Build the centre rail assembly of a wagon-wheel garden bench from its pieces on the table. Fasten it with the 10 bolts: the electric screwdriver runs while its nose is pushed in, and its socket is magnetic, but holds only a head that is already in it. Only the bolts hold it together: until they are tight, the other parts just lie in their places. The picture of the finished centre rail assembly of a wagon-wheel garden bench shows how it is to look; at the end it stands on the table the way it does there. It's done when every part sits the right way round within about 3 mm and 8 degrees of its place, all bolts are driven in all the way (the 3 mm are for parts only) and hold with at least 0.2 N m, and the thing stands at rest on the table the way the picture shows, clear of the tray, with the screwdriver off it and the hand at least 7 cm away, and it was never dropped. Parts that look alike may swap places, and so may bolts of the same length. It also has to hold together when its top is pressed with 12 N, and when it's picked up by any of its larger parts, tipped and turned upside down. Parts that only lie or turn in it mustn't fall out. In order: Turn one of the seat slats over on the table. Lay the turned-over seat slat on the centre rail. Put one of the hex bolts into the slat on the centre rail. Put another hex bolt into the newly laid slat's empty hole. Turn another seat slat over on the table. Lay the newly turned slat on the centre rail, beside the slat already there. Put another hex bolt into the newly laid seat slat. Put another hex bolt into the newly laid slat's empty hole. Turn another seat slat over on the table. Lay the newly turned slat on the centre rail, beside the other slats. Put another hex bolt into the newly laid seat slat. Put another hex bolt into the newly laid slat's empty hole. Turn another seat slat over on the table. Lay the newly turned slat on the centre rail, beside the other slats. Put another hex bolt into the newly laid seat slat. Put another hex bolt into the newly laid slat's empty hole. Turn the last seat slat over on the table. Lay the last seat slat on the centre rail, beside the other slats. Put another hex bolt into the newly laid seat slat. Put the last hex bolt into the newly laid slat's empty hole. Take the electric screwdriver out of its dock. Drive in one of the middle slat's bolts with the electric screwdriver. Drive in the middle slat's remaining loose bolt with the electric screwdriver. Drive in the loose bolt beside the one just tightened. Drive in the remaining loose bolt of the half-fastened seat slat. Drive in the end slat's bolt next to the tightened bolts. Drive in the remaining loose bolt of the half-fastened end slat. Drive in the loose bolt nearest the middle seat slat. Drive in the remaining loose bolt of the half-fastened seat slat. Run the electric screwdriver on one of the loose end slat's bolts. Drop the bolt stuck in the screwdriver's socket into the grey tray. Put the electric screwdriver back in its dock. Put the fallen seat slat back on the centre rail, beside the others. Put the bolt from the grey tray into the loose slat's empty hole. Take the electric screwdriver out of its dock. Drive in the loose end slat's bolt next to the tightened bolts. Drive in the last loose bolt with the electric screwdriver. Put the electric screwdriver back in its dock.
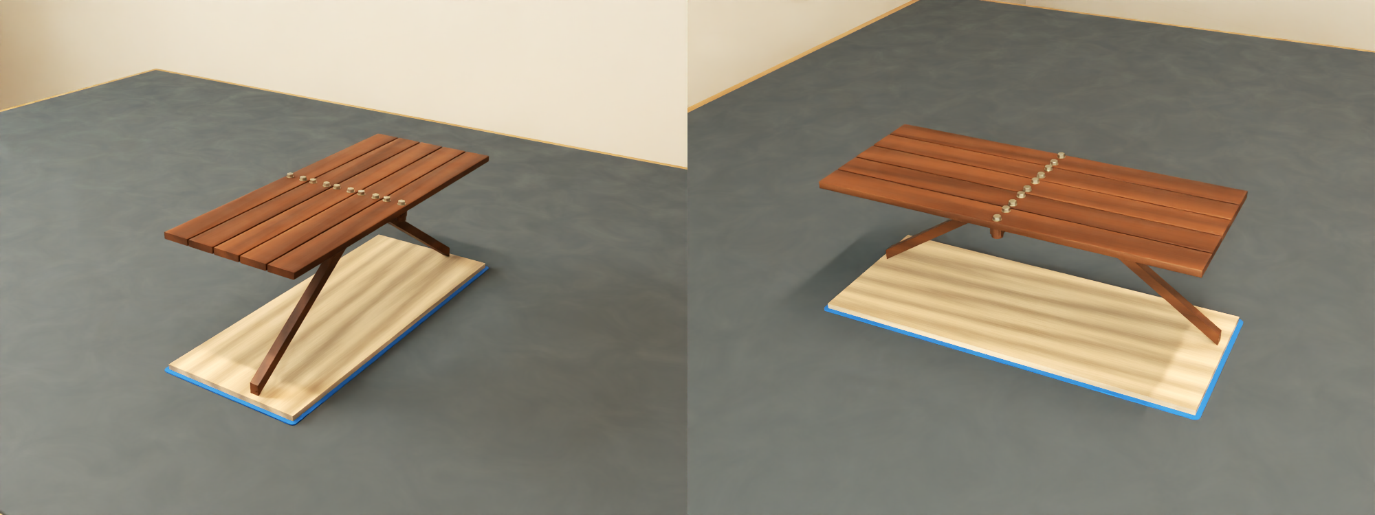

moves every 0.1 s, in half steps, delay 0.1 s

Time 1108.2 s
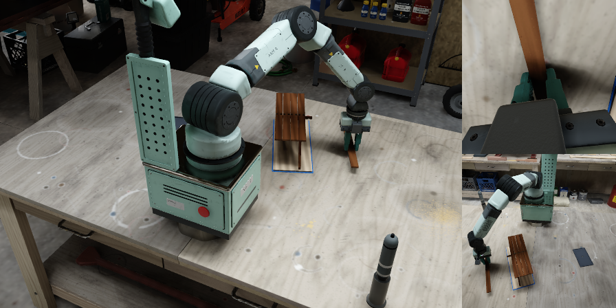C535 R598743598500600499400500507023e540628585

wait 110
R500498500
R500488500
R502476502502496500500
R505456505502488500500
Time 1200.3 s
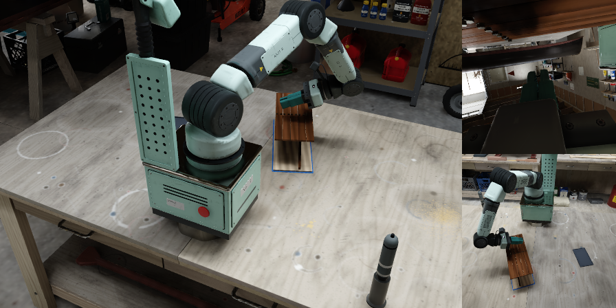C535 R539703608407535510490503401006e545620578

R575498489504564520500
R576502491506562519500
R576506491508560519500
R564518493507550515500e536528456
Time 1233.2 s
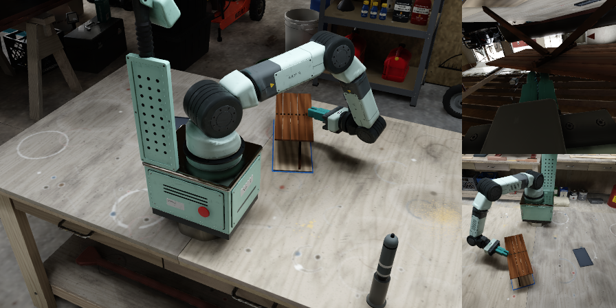C535 R563716616430515569430499429006e563637562

R502500500501502504500
R502500500501502506500
R502500500
hold
hold
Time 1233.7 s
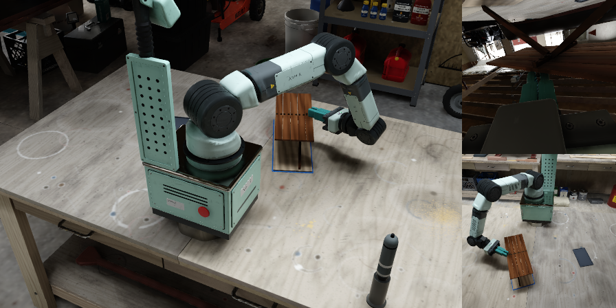C535 R563716616430513570429498429006e564638561

hold
hold
hold
R500500502
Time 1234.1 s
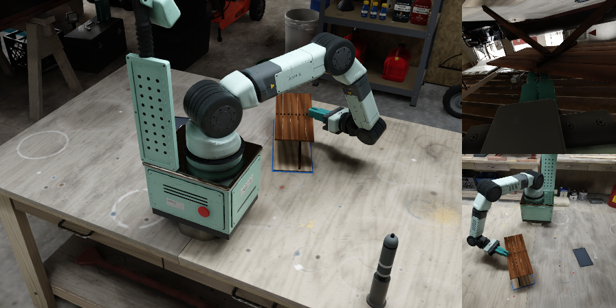C535 R563716616430513570429498429006e564638561

R500502502
hold
R500504500
hold
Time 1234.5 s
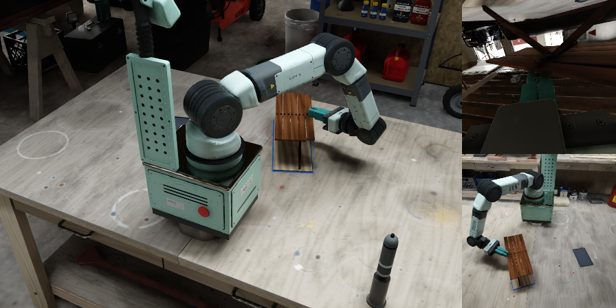C535 R563716616430513570429498429006e564639561

R500500500
hold
hold
hold
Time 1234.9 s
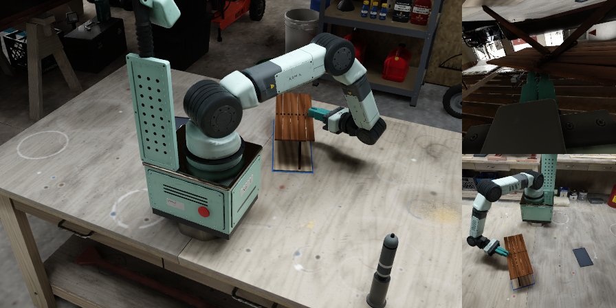C535 R564716616430513570429498429006e564639561

hold
hold
hold
hold
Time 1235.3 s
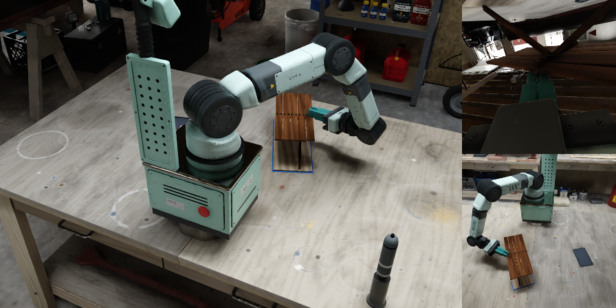C535 R564716616430513570429498429006e564639561

hold
hold
hold
hold
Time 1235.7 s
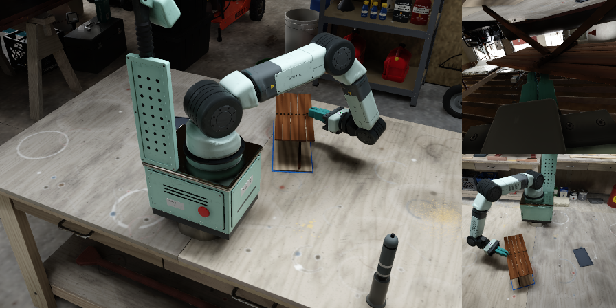C535 R564716616430513570429498429006e564639561

hold
hold
hold
hold
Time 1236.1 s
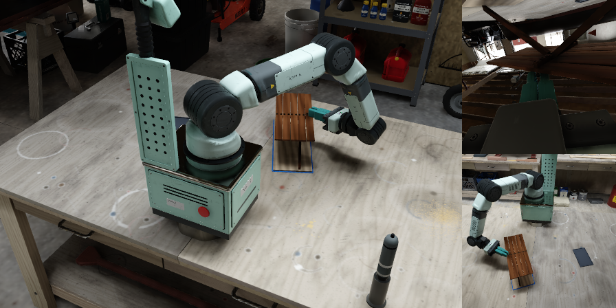C535 R564716616430513570429498429006e564639561

hold
hold
hold
hold
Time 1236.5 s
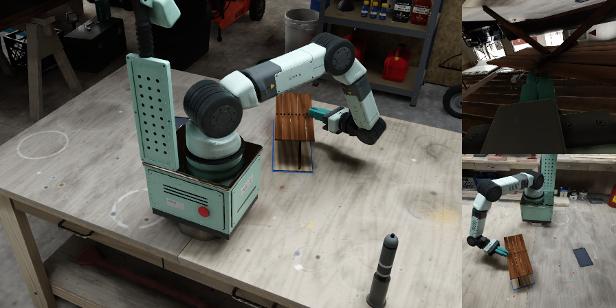C535 R564716616430513570429498429006e564639561

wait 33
R498500500
hold
R500498502
hold
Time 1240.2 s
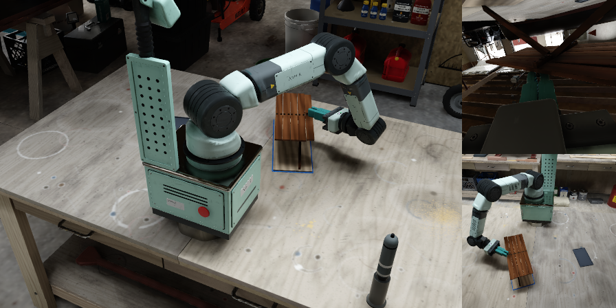C535 R563716616430513570429498430006e564638561

hold
R500500500500500498500
R500498498499500496500
hold
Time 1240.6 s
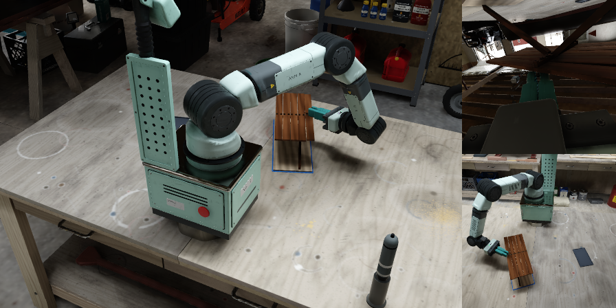C535 R563715616430514570429498429006e564638561

R500500500
hold
hold
R500502500
